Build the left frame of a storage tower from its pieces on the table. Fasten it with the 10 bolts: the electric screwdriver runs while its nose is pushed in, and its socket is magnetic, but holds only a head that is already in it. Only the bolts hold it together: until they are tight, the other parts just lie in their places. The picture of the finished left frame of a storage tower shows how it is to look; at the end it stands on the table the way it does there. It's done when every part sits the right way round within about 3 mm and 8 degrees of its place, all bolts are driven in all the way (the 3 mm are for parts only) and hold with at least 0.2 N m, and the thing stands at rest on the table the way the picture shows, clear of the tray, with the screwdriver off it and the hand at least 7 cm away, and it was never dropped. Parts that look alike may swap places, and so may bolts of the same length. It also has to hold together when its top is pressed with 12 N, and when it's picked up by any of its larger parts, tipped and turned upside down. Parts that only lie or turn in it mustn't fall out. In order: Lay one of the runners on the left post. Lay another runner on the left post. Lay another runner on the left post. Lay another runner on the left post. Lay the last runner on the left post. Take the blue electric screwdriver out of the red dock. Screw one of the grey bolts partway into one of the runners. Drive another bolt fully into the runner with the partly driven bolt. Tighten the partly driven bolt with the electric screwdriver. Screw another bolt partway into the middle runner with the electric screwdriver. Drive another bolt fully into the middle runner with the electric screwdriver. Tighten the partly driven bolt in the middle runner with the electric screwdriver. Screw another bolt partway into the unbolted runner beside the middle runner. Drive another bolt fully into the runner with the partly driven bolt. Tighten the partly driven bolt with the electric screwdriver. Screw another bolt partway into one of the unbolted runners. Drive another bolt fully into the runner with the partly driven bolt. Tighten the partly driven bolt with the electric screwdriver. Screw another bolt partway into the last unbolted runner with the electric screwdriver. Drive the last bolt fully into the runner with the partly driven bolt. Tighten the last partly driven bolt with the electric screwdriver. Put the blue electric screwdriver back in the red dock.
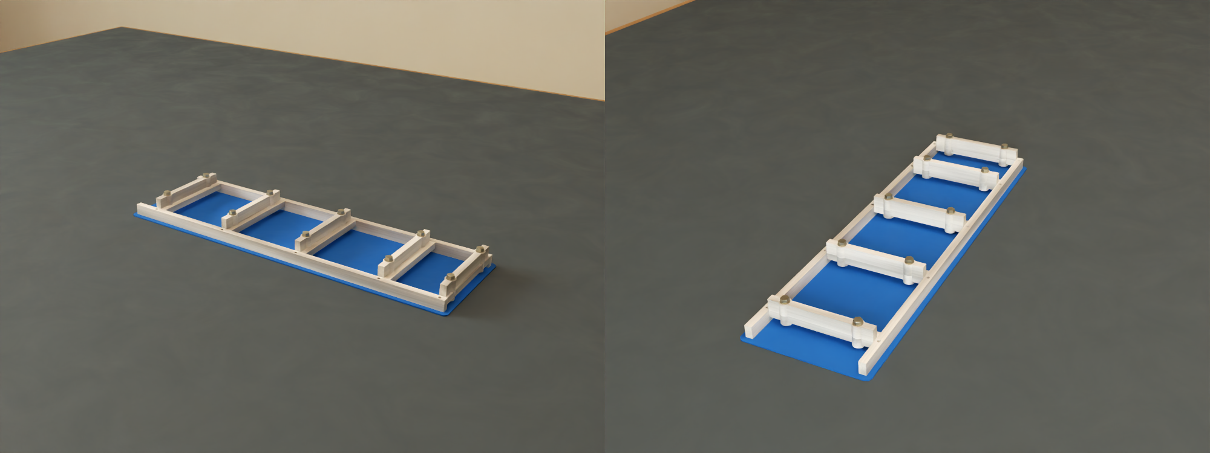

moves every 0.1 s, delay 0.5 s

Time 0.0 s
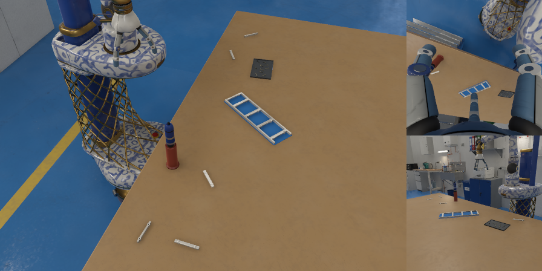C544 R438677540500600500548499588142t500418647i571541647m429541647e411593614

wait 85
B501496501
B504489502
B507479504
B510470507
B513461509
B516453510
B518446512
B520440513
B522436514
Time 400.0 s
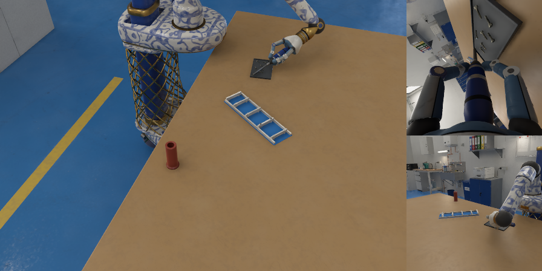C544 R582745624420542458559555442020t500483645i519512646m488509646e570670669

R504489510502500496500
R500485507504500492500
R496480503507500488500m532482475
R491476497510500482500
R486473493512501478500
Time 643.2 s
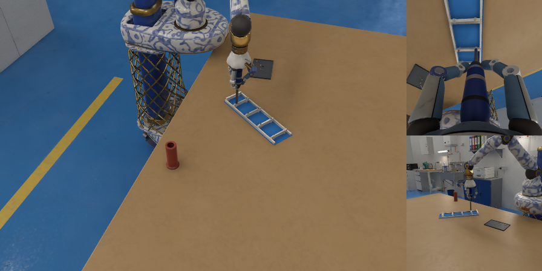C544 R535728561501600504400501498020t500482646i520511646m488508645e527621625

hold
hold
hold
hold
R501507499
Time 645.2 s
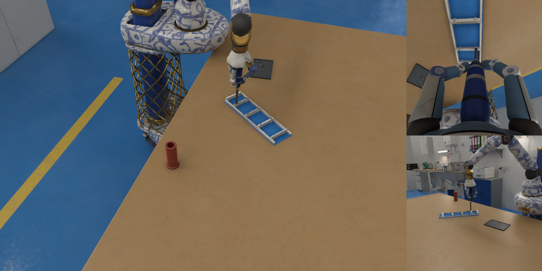C544 R535727561501600504400501498020t500482646i521511646m488508646e528621626

R518504512488500517500
R518505512488500517500
R518506512488500517500
R517505512489500516500
R512503508492500511500
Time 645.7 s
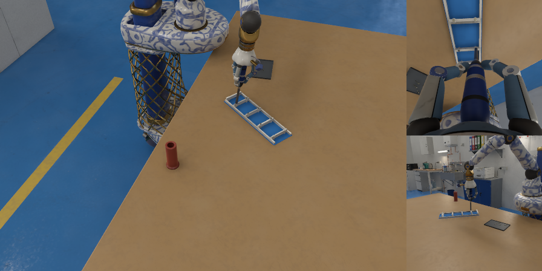C544 R539727563488599496401488499020t500482646i521511646m488508646e533621631

hold
hold
R500499500500500501500
hold
hold
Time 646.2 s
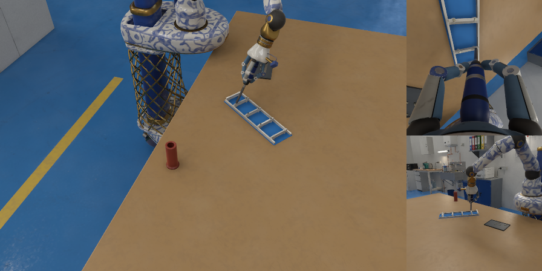C544 R547730568461589478408460504020t500482646i520511646m488508646e551629647

Re502502503
hold
hold
hold
hold
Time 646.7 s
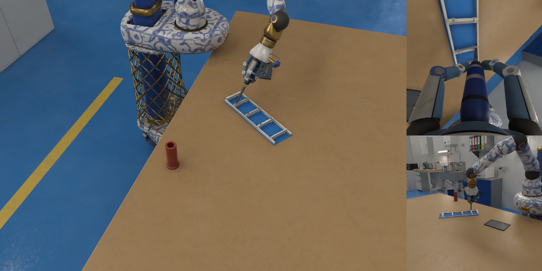C544 R547730569458588477409458504020t500482646i520511646m488508646e554632650

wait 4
R500496500
R500492500e500492500
R500491500
hold
hold
hold
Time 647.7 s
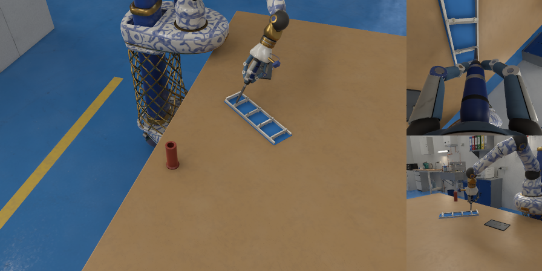C544 R547730569458588477409458504020t500482646i520511646m488508646e555633650

Ri463478471
hold
hold
hold
hold
hold
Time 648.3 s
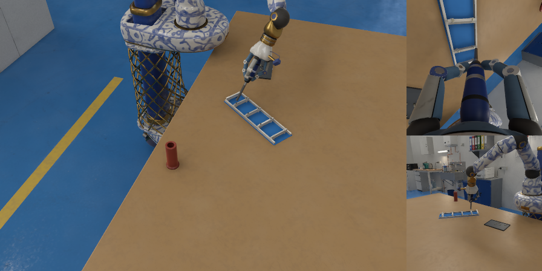C544 R547727569458588477409458504020t500482646i520511646m488508646e555631650

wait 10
R500498501501500499500
R502497502501500498500
R502495502503500494500
R502492502507500490500
R498490500511500486500
R495490497513500482500
R494491495513500480500
R493494494513500480500
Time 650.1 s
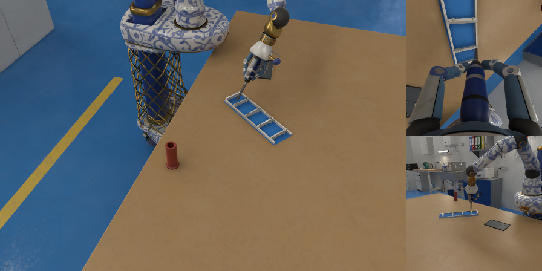C544 R548727569459589478409459504020t500482646i521511646m488508646e554630650

R494498496510500484500m533481470
R495501497507500489500
R498502499504500494500
R499502499
R500501500501500499500
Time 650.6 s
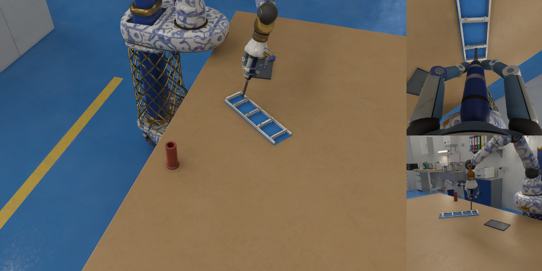C544 R548724569480598492402480500020t500482646i521511646m488508646e540619640

hold
hold
hold
hold
hold
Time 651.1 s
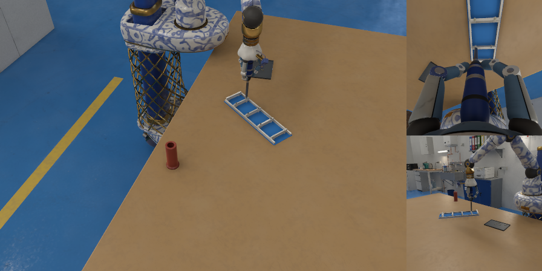C544 R546724568501600504400501498020t500482646i521511646m488508646e532617633

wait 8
B500501500
hold
hold
hold
hold
hold
hold
hold
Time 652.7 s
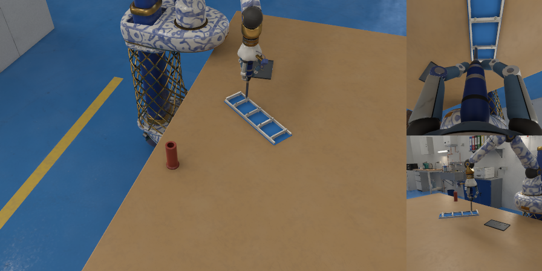C544 R546724568502600505400502498020t500482646i521511646m488508646e532618632

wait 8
Rm533480470
hold
hold
hold
hold
hold
R500500500
R500503500
R500506500e500507500
hold
hold
hold
hold
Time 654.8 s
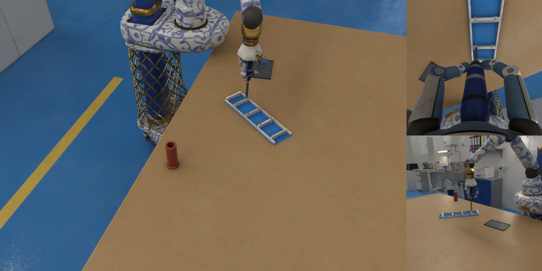C544 R546724568502600505400502498020t500482646i521511646m488508646e532618632

hold
Rm533481470
hold
hold
hold
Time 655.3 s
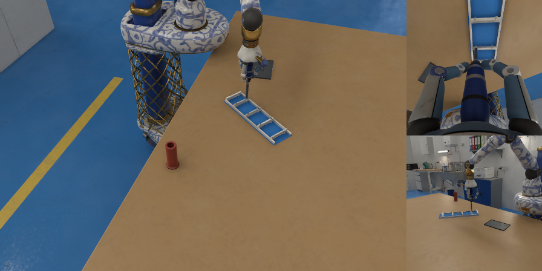C544 R546726568502600505400502498020t500482646i521511646m488508646e532619632

hold
hold
hold
hold
R500501500
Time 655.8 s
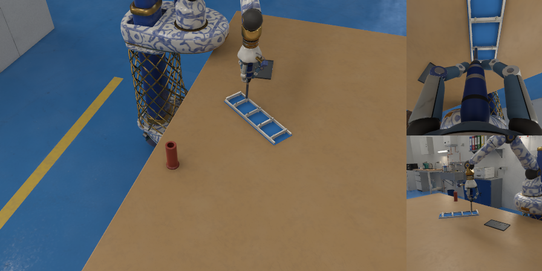C544 R546726568502600505400502498020t500482646i521511646m488508646e532620632

R500504500
R500506500
R500507500
R500507500
R499506500
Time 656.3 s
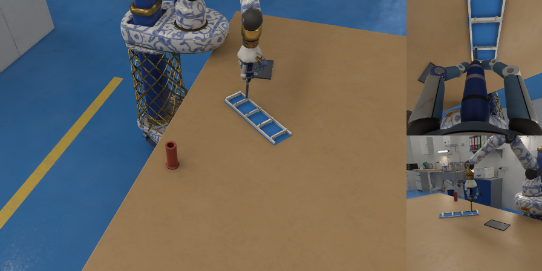C544 R546726568502600505400502498020t500482646i521511646m488508646e532619632

R500507500
R500508500
hold
R500508500i462479472m533480471
R500509500
